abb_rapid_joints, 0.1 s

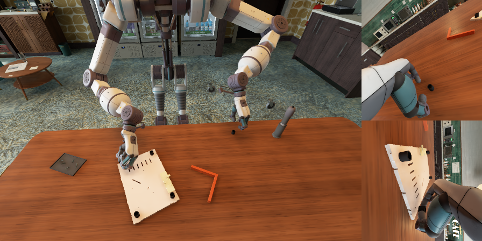R joints 25 35 -43 104 -17 -62 8, 663 -247 792, 39 -63 -67, 85 52 1, 6, tips 26 38 133, 27 73 135, 9 56 79. L joints 6 73 -36 125 12 -57 81, 450 394 813, 0 0 -100, -96 -27 0, 23, tips 24 -28 133, 25 -89 135, 9 -54 93. Torso joints 554. Base. Camera 1112 38 1487, -73 3 -68, 5 100 -2
T_ROB_R: MoveAbsJ [25.1,34.8,-43.0,103.9,-17.3,-62.1,8.4], vmax, fine, tool0;
T_ROB_R: g_MoveTo 6.2;
T_ROB_R: Set_thumb [25.5,37.8,133.2];
T_ROB_R: Set_index [27.3,72.9,135.3];
T_ROB_R: Set_middle [8.9,55.9,78.9];
T_ROB_L: MoveAbsJ [6.1,73.2,-36.1,125.0,11.6,-57.5,80.7], vmax, fine, tool0;
T_ROB_L: g_MoveTo 23.2;
T_ROB_L: Set_thumb [24.2,-28.0,133.0];
T_ROB_L: Set_index [25.1,-88.8,134.8];
T_ROB_L: Set_middle [8.7,-54.3,92.7];
Set_torso [554.5];
Set_base [0.0,0.0,0.0];

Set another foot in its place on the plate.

T_ROB_R: MoveAbsJ [25.1,34.5,-43.1,103.2,-17.7,-61.6,8.6], vmax, fine, tool0;
T_ROB_R: g_MoveTo 0.0;
T_ROB_R: Set_thumb [26.1,42.9,131.8];
T_ROB_R: Set_index [28.1,67.8,133.1];
T_ROB_R: Set_middle [8.9,56.0,78.9];
T_ROB_L: g_MoveTo 23.6;
T_ROB_L: Set_thumb [24.0,-27.1,133.2];
T_ROB_L: Set_index [25.1,-88.9,134.7];
T_ROB_L: Set_middle [8.8,-54.0,92.2];
Set_base [-0.1,0.0,0.0];
